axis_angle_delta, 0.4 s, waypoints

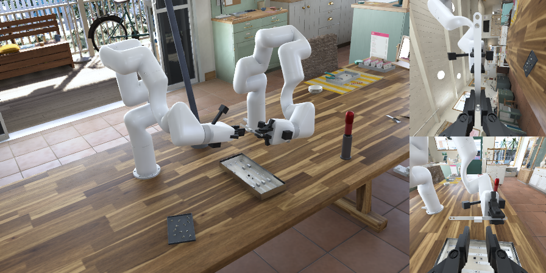R 414 -68 253, -1 97 -26, 100 1 0, 27. L 460 19 230, 0 -97 26, 0 -26 -97, 8. Camera 1476 -857 920, -76 46 -46, 55 83 -8

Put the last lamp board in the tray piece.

right position: 0.1 4.4 -1.7; rotation: 1.00 -0.07 0.00 0.5
left position: 0.0 0.0 0.0; gripper: 0.6
